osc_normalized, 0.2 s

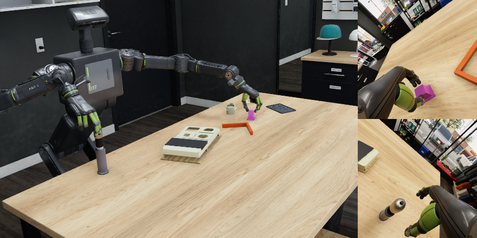R 429 -341 202, -1 0 -100, 100 0 -1, 87, tips 15 -4 125, 23 98 125, 7 97 126, -10 40 66, -21 39 60. L 588 583 51, 1 1 -100, -93 -36 -1, 28, tips 15 -28 123, 23 -71 125, 6 -71 124, -10 -40 63, -21 -39 57. Base. Camera 1673 -1228 731, -63 71 -32, 76 65 -6

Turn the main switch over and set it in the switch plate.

[0.000, 0.000, 0.000, 0.000, 0.000, 0.000, -0.80, 0.000, 0.000, 0.000, 0.000, 0.000, 0.000, 0.000, 0.000, 0.000, 0.000, 0.000, 0.000, 0.000, 0.000, 0.000, -0.001, 0.001, -0.038, -0.002, 0.004, 0.013, 0.34, 0.000, 0.056, 0.014, 0.007, -0.018, 0.007, 0.000, -0.017, 0.013, 0.000, 0.000, 0.019, -0.005, 0.000, 0.019, 0.000, 0.000, 0.000]
